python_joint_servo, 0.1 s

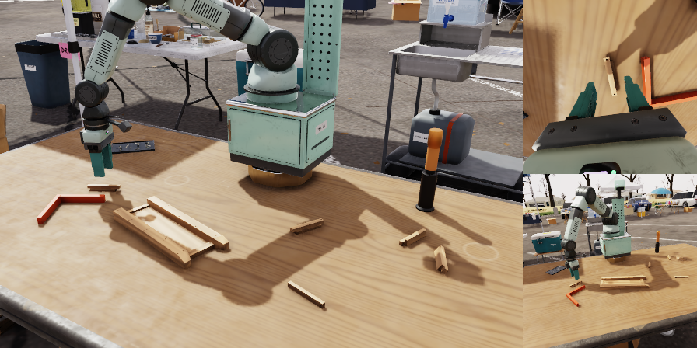R joints 37 55 -11 99 19 28 4, 354 -376 68, 0 0 -100, 90 44 0, 51. Camera 1232 675 616, -78 -47 -40, -52 86 0
arm.servo_j([0.640, 0.955, -0.186, 1.735, 0.333, 0.485, 0.066])
arm.gripper.move(0.051)

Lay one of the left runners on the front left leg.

arm.servo_j([0.655, 1.018, -0.171, 1.693, 0.335, 0.462, 0.053])
arm.gripper.move(0.036)
